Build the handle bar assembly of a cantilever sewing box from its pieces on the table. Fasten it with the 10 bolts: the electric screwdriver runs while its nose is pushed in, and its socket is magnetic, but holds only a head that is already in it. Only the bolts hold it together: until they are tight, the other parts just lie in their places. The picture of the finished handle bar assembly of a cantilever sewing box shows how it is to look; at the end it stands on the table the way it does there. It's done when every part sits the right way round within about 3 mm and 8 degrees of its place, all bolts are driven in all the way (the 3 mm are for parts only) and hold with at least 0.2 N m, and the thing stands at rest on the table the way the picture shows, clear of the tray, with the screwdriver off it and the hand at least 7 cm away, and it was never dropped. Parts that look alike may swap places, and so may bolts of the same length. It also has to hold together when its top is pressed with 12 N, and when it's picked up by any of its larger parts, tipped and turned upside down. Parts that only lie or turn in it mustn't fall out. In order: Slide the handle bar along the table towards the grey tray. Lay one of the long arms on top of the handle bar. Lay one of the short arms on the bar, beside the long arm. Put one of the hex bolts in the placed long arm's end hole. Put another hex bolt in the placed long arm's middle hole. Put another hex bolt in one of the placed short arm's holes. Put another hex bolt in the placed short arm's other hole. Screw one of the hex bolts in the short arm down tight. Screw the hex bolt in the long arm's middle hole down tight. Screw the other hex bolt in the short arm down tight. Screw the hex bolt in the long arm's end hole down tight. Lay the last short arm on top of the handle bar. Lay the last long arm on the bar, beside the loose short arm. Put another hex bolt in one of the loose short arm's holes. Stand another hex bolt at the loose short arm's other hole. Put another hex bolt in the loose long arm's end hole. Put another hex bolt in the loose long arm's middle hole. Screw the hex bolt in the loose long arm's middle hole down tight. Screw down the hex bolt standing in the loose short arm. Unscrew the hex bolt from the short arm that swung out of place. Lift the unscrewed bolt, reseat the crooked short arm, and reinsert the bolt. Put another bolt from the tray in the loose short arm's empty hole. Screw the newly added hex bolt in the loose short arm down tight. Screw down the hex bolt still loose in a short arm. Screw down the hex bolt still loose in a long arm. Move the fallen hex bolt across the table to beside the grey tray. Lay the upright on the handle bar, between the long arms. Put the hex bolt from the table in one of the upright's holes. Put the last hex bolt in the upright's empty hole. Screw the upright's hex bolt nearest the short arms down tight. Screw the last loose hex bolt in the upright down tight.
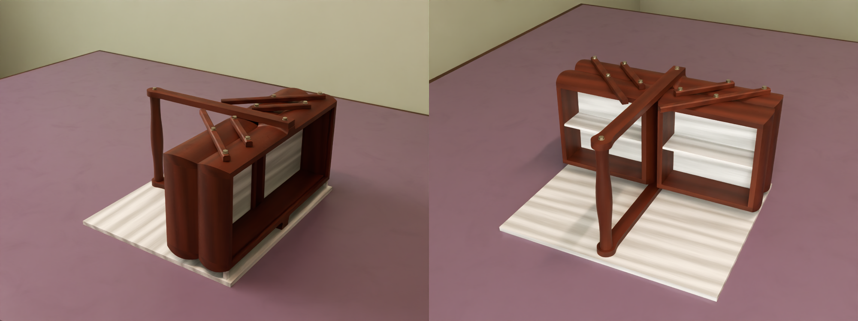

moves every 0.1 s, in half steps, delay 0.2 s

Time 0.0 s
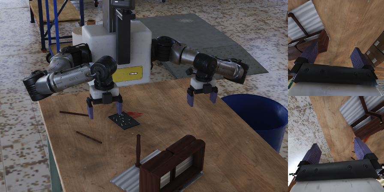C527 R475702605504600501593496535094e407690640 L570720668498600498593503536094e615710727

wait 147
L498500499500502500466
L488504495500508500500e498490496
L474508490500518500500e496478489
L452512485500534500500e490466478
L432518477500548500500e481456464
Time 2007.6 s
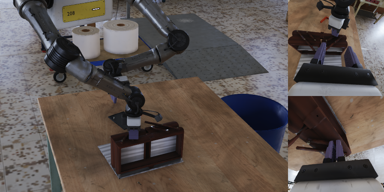C527 R498748637500600496504496400006e433653627 L485723676534538414407499463054e545679736

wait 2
R500500500500518500500
R500500500500564500500e500500500
R500500500500604500500
R500500500500618500500
R500500500500618500500e494508500
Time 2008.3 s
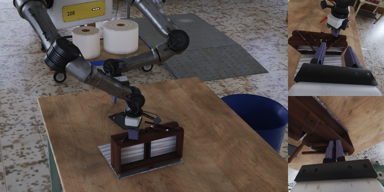C527 R497748637498600497462496408006e432653627 L485723675534538414407499463054e545679736

R500500500500618500500
R502500501500620500500
R502500501500620500500e493510502
R502500501500620500500
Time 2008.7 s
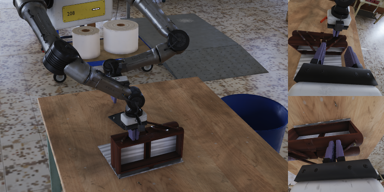C527 R497748639496600500402496483006e431656628 L485723675534538414407499463054e545679736

R500502503500618500500
R500502503501618498500e492512501
R502500501501618498500
R502500501500620500500
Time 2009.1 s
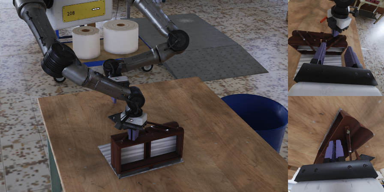C527 R498748640497600503425496566006e429658628 L485723675534538414407499463054e545679736

R502500501500620500500e492516503
R503500500501620498500
R503500500501620498500
R503500500498618499500e492516506
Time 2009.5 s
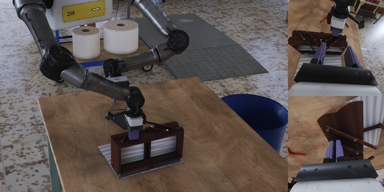C527 R499748640501600504505495600006e427662629 L485723676534538414407499463054e545679736

R503500500498618499500
R503500500500620497500e492516506
R504500498500620497500
R504500498500620500500
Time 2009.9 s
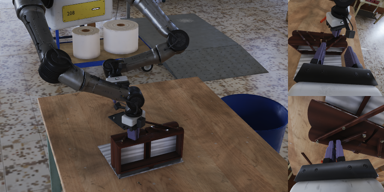C527 R500748639504600502581496559006e425665630 L485723676534538414407499463054e545679736

R503500497500620500500e491520508
R501500498498618499500
R501500498498618499500
R501500498498620499500e491522511
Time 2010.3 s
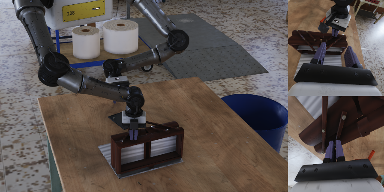C527 R500748637504600498596496473006e423670632 L485723676534538414407499463054e545679736

R501500498500620500500
R501500498500582500514
R500500500500490500504
R500500500498414499500e508478488
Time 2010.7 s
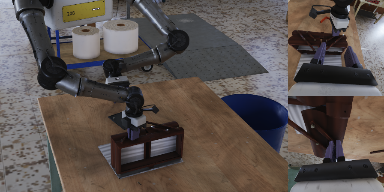C527 R499748637502600497559496420006e421675634 L485723676534538414407499463054e546679736

R501500498498384499500
R501500498500380500500
R500500503502380501500e511478488
R499500502500380500500
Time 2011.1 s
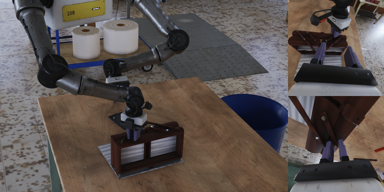C527 R500748637504600498598495480010e423670632 L485723675534538414407499463054e545678736

R501498498500380500500
R500500500500380500500e512478492
R499500502500380500500
R500500500500382500500
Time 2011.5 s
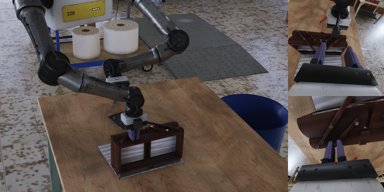C527 R500748639504600502568496573010e425666630 L485723676534538414407499463054e545679736

R498500499500382500500e512480495
R500500500500380500500
R501500498499380502500
R500500500500382500500
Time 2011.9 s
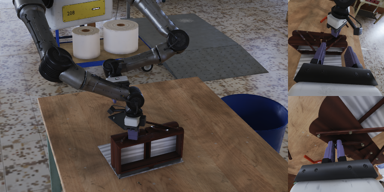C527 R499748640501600504497496600010e427661629 L485723675534538414407499463054e545678736

R500498500500382500500e511482494
R500498500500380500500
R502500501500380500500
R500500500500380500500e510484498
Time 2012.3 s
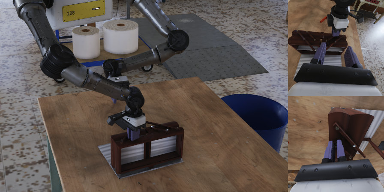C527 R498748640498600503420496560010e429658628 L485723675534538414407499463054e545679736

R498500499500382500500
R498498499500382500500
R499502502500380500500e508488499
R500502503500380500500
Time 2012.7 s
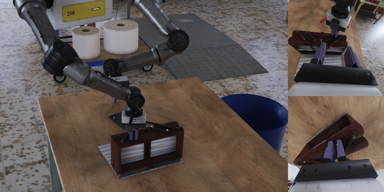C527 R496748639496600500406496465010e431656627 L485723675534538414407499463054e545679736

R501500498500380500500
R501498498500380500490e508488499
R500500500500380500500
R500500500500400500500
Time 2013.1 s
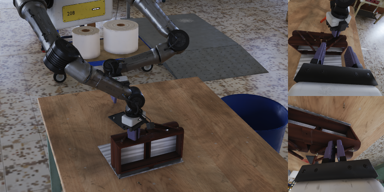C527 R497748637498600497470496405010e433653628 L485723676534538414407499463054e545679736

R500500500500446500500
hold
R500500500500498500500
hold
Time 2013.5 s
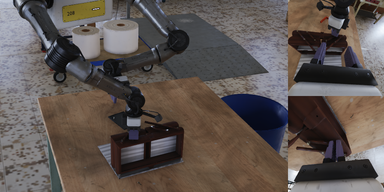C527 R498748637500600496505496400006e433653628 L485723675534538414407499463054e545679736

hold
hold
hold
hold
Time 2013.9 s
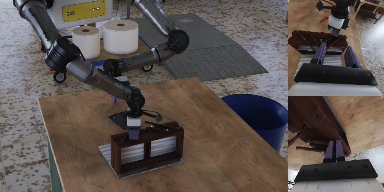C527 R498748637500600496505496400006e433653628 L485723675534538414407499463054e545679736

hold
hold
R500500500500506500500
R500500500500546500500e500498500
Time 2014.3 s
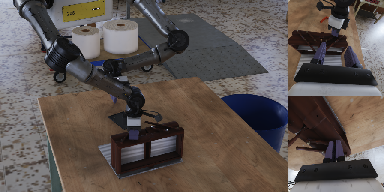C527 R498748637500600496504496400006e433653628 L485723676534538414407499463054e545679736

R500500500500590500500
R500500500500612500500
R500500500500618500500e494508500
R500500500500620500500
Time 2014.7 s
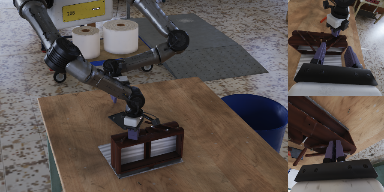C527 R497748637497600497441496419006e432654628 L485723676534538414407499463054e545679736

R500500503500620500500
R500500503500620500500e494508500
R500500503500620500500
R500500503500618500500
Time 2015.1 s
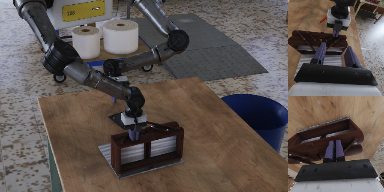C527 R497748639496600500401496485006e431656628 L485723675534538414407499463054e545679736

R500500503501618498500e492512501
R500500503501620498500
R503500503501620498500
R503500503501620498500e492514503
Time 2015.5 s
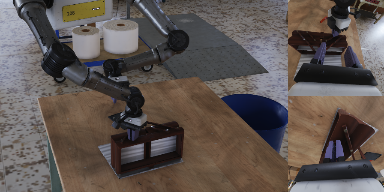C527 R498748640498600503426496568006e429658628 L485723675534538414407499463054e545679736

R503500503501618498500
R503500503501618498500
R504500501501620498500e492516503
R504500501501620498500
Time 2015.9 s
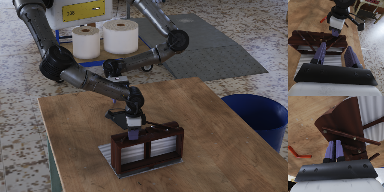C527 R499748640502600504518496598006e427662629 L485723675534538414407499463054e545679736

R503500500500618500500
R503500500501618498500e491518508
R503500500500620497500
R503500500498620499500
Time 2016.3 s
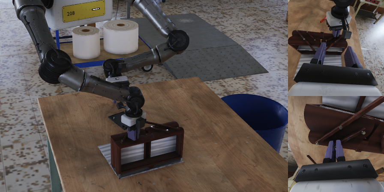C527 R500748639503600502582496557006e425666630 L485723676534538414407499463054e545679736

R501500498500620500500e491520508
R501500498501618498500
R501500498498618499500
R501498498497620500500e491522511
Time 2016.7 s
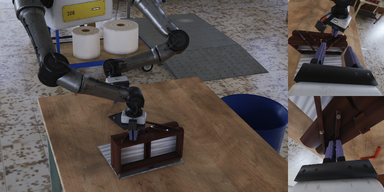C527 R500748637504600499596496471006e423670632 L485723676534538414407499463054e545679736

R501498498500608500514
R501498498500530500504
R500498500500438500500e505484491
R500498500500390500500
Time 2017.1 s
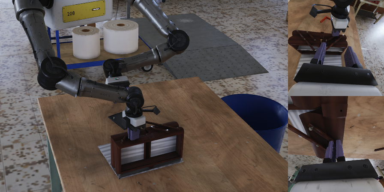C527 R499748637502600497561496421006e421674634 L485723676534538414407499463054e546679736

R498500499500380500500
R500502500500380500500e511476488
R500500500500380500500
R501498498500382500500
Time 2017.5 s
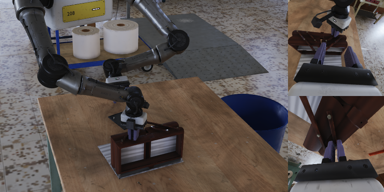C527 R500748637504600499600496494010e423669631 L485723676534538414407499463054e545679736

R500500500500382500500e512478492
R499502502502380501500
R501498498500380500500
R500500500500382500500e511482494
